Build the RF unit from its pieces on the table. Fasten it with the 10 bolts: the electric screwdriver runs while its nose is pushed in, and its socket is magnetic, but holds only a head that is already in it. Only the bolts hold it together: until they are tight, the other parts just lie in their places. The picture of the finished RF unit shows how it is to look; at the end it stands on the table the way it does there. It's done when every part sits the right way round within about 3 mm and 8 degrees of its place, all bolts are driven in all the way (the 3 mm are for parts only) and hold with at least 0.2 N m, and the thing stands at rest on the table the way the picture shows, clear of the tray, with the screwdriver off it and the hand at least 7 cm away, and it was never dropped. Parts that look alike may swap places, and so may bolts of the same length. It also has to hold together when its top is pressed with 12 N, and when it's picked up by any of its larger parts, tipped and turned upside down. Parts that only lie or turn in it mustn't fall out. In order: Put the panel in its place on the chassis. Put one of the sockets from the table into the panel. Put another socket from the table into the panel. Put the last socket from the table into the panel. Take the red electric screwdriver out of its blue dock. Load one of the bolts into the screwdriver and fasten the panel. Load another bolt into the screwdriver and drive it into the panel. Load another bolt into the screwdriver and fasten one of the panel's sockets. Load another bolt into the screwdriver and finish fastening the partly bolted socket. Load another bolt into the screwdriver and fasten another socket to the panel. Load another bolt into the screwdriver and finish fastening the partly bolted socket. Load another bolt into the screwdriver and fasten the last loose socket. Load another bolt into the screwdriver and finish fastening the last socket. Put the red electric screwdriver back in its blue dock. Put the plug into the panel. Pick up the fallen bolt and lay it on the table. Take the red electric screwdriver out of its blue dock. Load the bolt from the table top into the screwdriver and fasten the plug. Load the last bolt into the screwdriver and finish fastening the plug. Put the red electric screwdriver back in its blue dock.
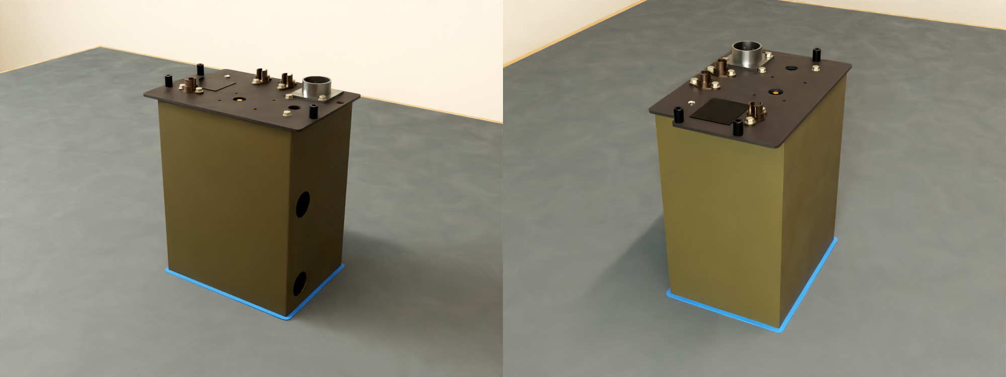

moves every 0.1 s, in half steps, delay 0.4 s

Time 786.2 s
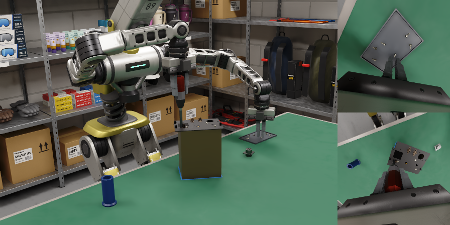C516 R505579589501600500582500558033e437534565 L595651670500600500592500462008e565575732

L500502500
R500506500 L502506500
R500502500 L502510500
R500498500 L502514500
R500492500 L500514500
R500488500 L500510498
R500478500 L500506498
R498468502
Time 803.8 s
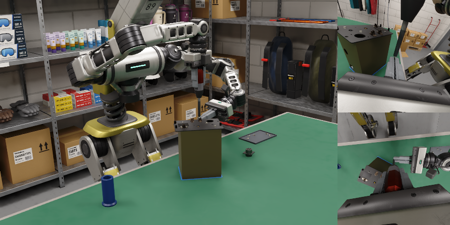C516 R525582630500600499564500577033e466531588 L525617630421524444442500581001e563586731

R500500500500438500500
R500500498500438500500
R498500498500446498500
R498498498500470500500
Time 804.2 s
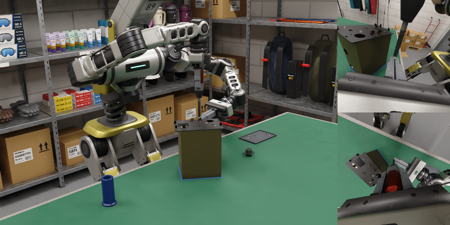C516 R525582630500600500522500597033e467534587 L525617630421524444442500581002e563586731

hold
hold
hold
hold
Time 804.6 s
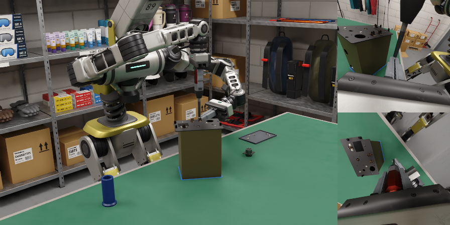C516 R524582630501600500481500598033e468537586 L525617630421524444442500581001e563586731

R500498500
hold
hold
hold
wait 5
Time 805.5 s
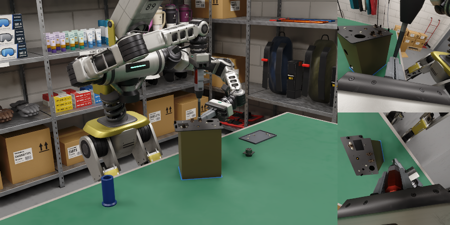C516 R525582630500600500480500598033e468537586 L525617630421523444442500581001e563586731

hold
hold
hold
hold
L500500500500500500514
L500500500500500500512
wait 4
